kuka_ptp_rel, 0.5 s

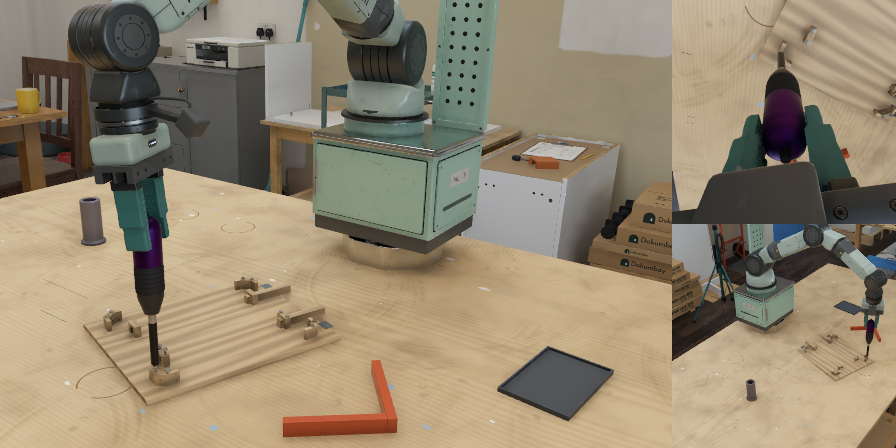R joints -7 54 -11 68 16 62 61, 602 9 210, -4 9 -100, -93 -38 0, 34. Camera 1094 614 485, -78 -53 -33, -57 82 2

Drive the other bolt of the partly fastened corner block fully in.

PTP_REL {A1 0.09, A2 0.70, A3 0.13, A4 0.39, A5 0.14, A6 -1.06, A7 -0.23}
GRIP(0.0)
